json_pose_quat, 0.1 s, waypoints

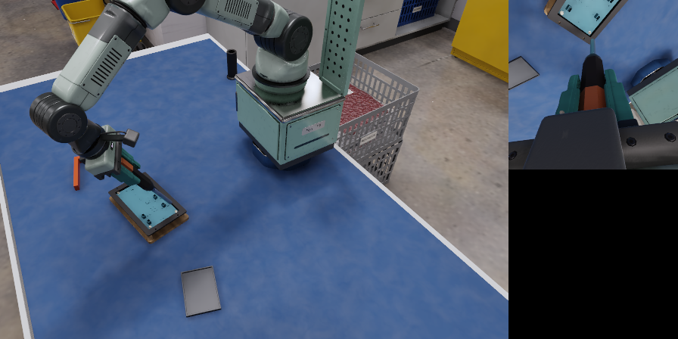R 484 107 986, -42 -10 -90, -38 -88 27, 27. Camera 574 795 1602, -37 -62 -69, -86 51 0
{"arm": {"position": [0.484, 0.107, 0.986], "rotation": [0.097, 0.949, -0.221, -0.201], "gripper": 0.027}}

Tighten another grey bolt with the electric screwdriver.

{"arm": {"position": [0.481, 0.106, 1.046], "rotation": [0.038, 0.969, -0.228, -0.085], "gripper": 0.000}}
